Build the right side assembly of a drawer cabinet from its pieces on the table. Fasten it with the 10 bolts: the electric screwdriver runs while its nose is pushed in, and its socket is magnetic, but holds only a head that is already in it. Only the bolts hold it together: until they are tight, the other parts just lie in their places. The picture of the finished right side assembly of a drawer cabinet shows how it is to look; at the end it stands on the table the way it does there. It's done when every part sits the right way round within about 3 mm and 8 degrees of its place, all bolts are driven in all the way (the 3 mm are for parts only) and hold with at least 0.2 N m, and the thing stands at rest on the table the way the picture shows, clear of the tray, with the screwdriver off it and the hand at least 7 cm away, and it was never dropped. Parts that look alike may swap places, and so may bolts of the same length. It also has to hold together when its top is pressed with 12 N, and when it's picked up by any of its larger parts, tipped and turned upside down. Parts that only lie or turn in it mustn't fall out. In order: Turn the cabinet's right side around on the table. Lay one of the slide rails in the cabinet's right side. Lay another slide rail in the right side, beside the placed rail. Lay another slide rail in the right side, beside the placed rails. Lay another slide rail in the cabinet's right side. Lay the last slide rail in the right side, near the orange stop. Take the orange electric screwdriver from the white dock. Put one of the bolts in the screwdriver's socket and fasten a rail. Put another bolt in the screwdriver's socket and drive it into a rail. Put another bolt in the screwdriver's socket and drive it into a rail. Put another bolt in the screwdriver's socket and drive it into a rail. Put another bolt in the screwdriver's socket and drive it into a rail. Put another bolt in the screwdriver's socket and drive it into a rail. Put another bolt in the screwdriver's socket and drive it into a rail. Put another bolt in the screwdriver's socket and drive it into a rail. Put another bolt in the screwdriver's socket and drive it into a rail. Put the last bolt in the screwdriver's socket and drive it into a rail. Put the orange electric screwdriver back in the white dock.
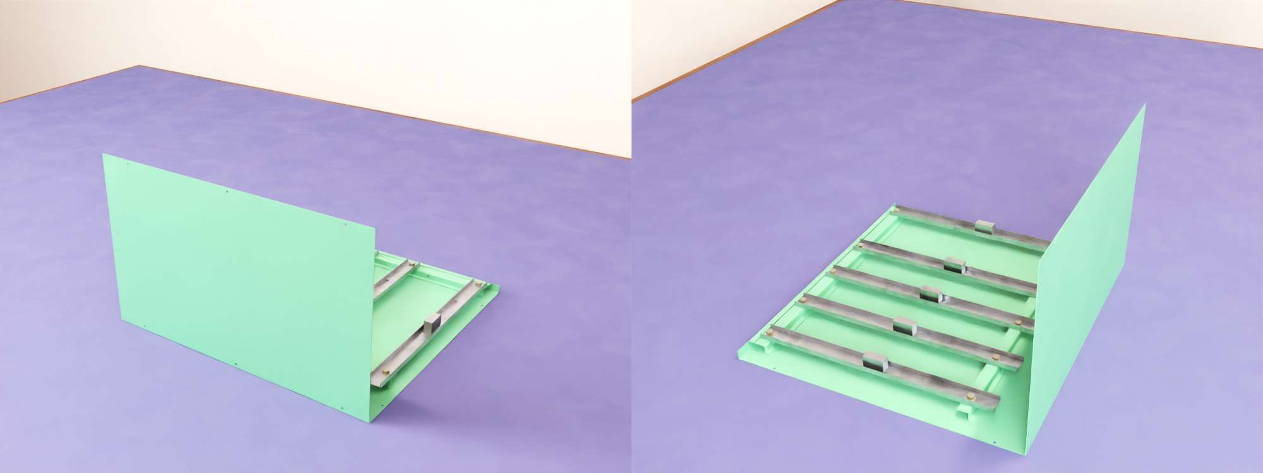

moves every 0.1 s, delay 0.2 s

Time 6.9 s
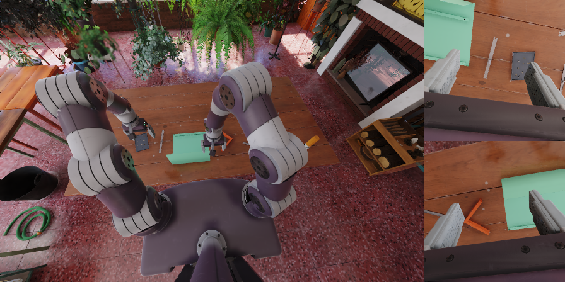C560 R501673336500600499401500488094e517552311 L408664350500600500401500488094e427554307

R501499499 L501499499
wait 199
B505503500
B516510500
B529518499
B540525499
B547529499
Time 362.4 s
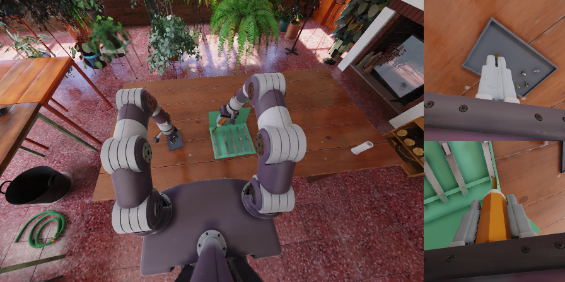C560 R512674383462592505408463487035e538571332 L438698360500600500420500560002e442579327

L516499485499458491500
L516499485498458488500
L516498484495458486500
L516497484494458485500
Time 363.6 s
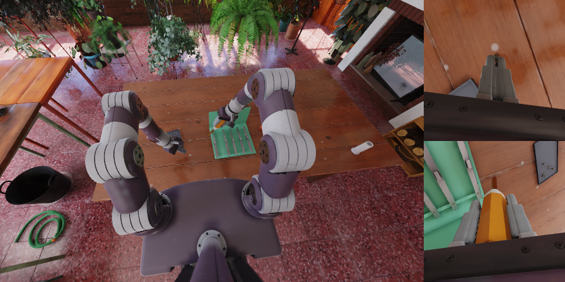C560 R504665367451587501413452488035e537560321 L459696342547588505474519405002e434578321

R479491454495498510500 L514493492488481494500
R480494463496499508500 L512489496494490497500
R484501475 L508492499
R488506488499499502500
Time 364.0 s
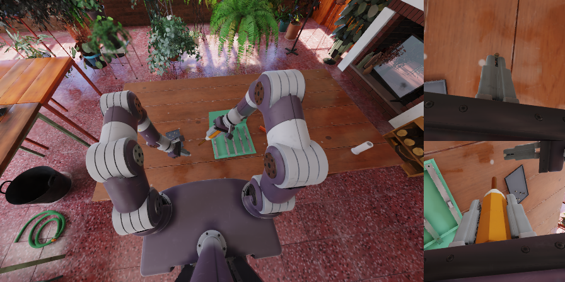C560 R495661347439579494422438490035e536557313 L465693338555583506510501401002e435577322

R493505496 L501499499500500500500
hold
R500499498
hold
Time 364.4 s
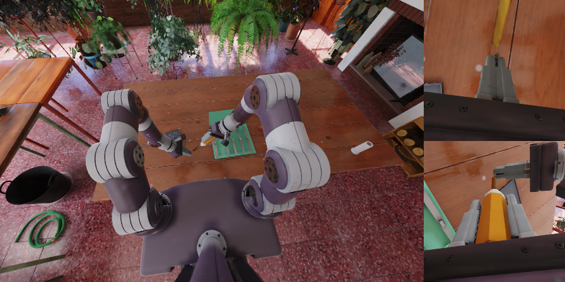C560 R491663343437577492424436491035e535558313 L466692338556583507513499401002e436576321

hold
hold
hold
hold
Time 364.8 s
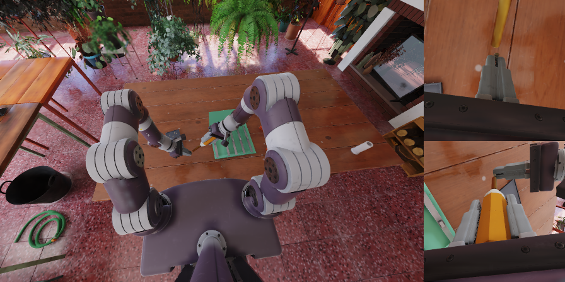C560 R490663343437577492424436491035e534558313 L466692338556583507512500401002e436576321

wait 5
R499499497
R497500495
R496501495
R497502498
R497502499
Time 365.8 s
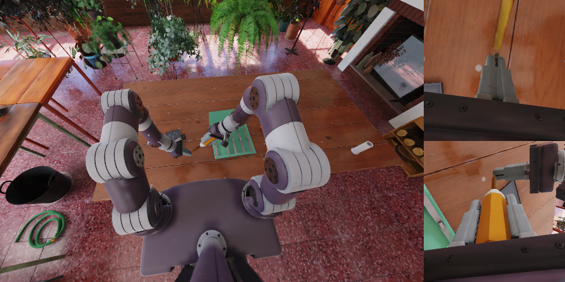C560 R489663341437577492424436491035e534558313 L466692338556583507512500401002e436576321

R498501499 L500499500
R498501499
R499501499
R499501499
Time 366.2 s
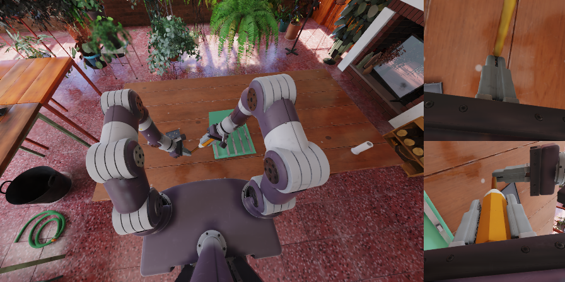C560 R488665341436577492424436491035e533559313 L466692338556583507512500401002e436576321

R498502499
R498502499
R498502499
hold
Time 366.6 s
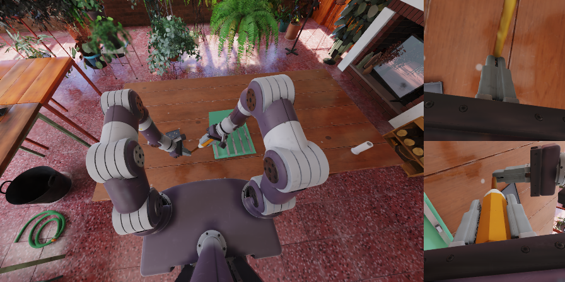C560 R488665341436577492424436491035e532560314 L466692338555583507512500401002e436576321

hold
R500500498
R500499499
R501498499
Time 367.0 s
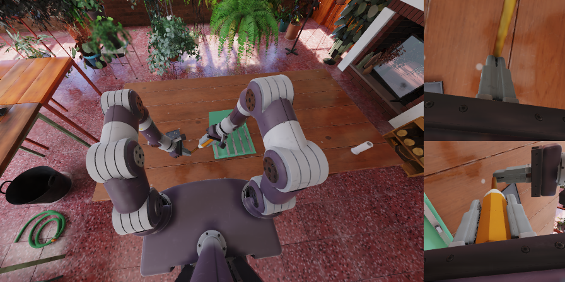C560 R488666341437577492424436491035e532560314 L466692338555583507513500401001e436576321

R501497499
hold
R501498499
hold
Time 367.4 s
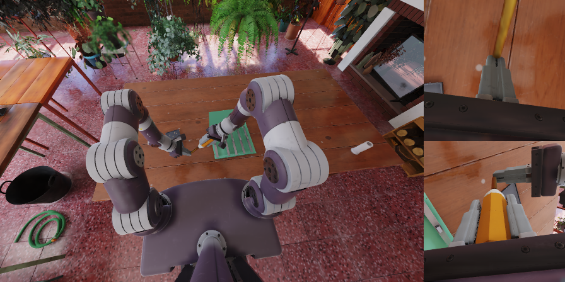C560 R488665341437577492424436491035e533560314 L466692338556583507512500401001e436576321

hold
hold
hold
hold
hold
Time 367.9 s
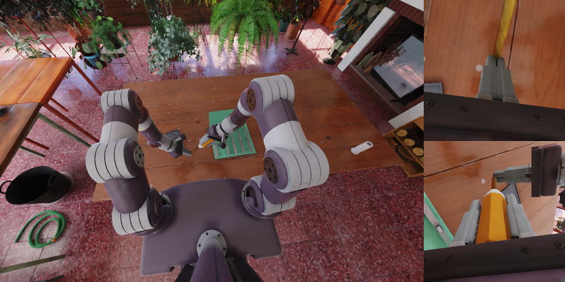C560 R488665341437577492424436491035e533560314 L466692338556583507512500401001e436576321

hold
L500500499500500500514
L500500499500500500509
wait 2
R501498499
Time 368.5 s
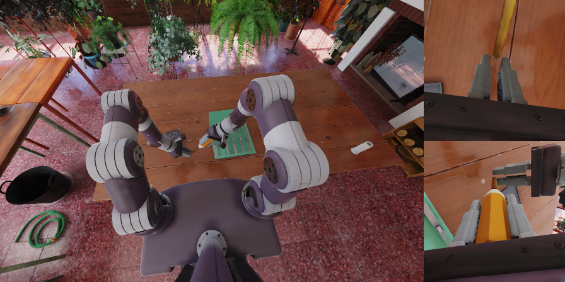C560 R488665341437577492424436491035e533560314 L466692338556583507512499401010e436576321

R507494502 L493505503501501501500
R516489507500500499500 L485511509502503503540
R528490517500500496500 L479510518503507508540
R537495527501500493500 L478504527504510513540
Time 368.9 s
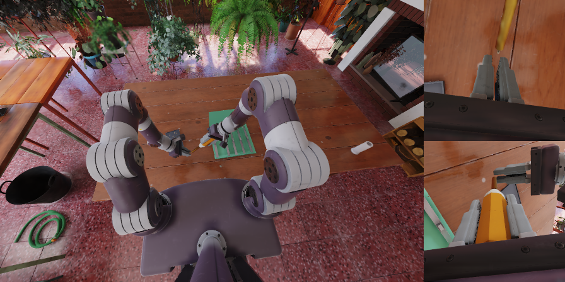C560 R491663343437577492423436491035e535559314 L463694340554584506510501401015e434578322

R543500533502500490500 L478501533504511518524
R545502535502501487500 L479500535503512521500
R545502536502501485500 L480498535502513521500
R544501536502500483500 L480497535502513521500
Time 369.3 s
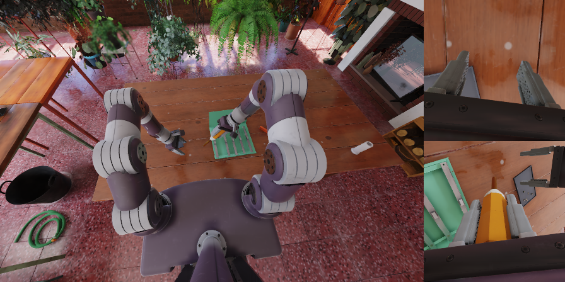C560 R508663356448585493415448490035e541558318 L453696353535594503493506400070e437577326

R544501536503500483500 L480497535502513520500
R545502535503501483500 L481497534501512518500
R546502535503501483500 L483497528500510514500
R546502536503500483500 L487497520500508509500
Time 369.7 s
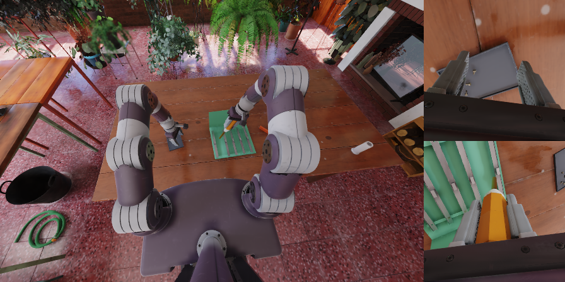C560 R527665371470595496405469489035e544560324 L445695368508600500473502404070e443579330

R544501536503500485500 L493497510
R542501536502500486500 L498498503501502502500
R537502533502500489500
R531504527502500492500 L500499499
